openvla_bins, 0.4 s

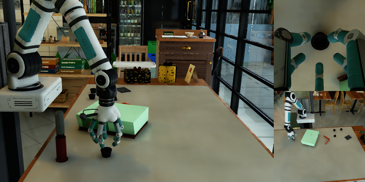R -119 194 1174, -2 96 27, 34 -25 91, 62, tips 0 -39 147, 37 -12 147, 23 31 146, -23 31 146, -37 -12 146. Base. Camera 573, 2 -96 -27

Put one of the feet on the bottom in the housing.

126 153 137 128 128 128 100 128 128 128 128 128 128 128 128 128 128 128 128 128 128 128 128 128 128
